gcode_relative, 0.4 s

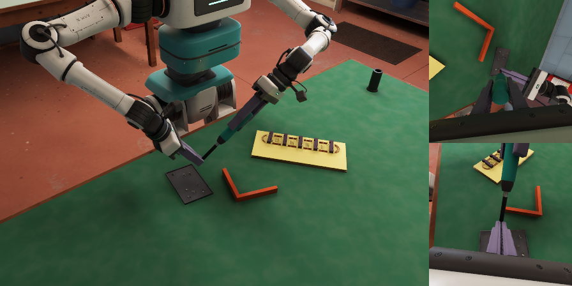R 359 -258 70, 20 57 -79, 94 -34 -1, 2. L 399 -147 175, -24 -66 -71, 26 -75 61, 35. Base. Camera 1063 -785 854, -59 50 -63, 63 77 1

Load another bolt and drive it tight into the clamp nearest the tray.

T1 G91 G1 X1.7 Y0.3 Z-0.5 A4.4 B-1.7 C-0.2 S3.3
T2 G91 G1 X0.0 Y-0.8 Z0.5 A0.0 B0.0 C0.0 S24.2
